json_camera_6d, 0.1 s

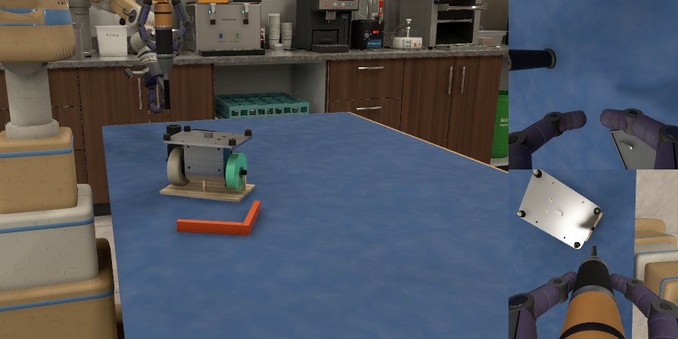R -194 -269 1187, 1 96 29, -99 6 -15, 29, tips 0 -23 146, 0 23 146. L -275 -173 1624, 25 94 -22, -50 32 81, 12, tips 0 15 130, 0 -14 131. Base. Camera 1139, 0 -96 -27
{"right": {"position": [-0.194, -0.269, 1.187], "rotation": [0.161, 0.281, -0.946, -0.987, 0.056, -0.152], "gripper": 0.029, "thumb": [0.000, -0.023, 0.146], "index": [0.000, 0.023, 0.146]}, "left": {"position": [-0.275, -0.173, 1.624], "rotation": [-0.831, 0.087, -0.549, -0.498, 0.321, 0.805], "gripper": 0.012, "thumb": [0.000, 0.015, 0.130], "index": [0.000, -0.014, 0.131]}, "base": [0.000, 0.000, 0.000]}

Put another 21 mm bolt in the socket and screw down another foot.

{"right": {"position": [-0.188, -0.263, 1.148], "rotation": [0.161, 0.274, -0.948, -0.987, 0.055, -0.152], "gripper": 0.014, "thumb": [0.000, 0.001, 0.136], "index": [0.000, -0.011, 0.129]}, "left": {"position": [-0.282, -0.180, 1.648], "rotation": [-0.939, 0.139, -0.314, -0.303, 0.093, 0.948], "gripper": 0.012, "thumb": [0.000, 0.014, 0.130], "index": [0.000, -0.015, 0.131]}, "base": [0.000, 0.000, 0.000]}
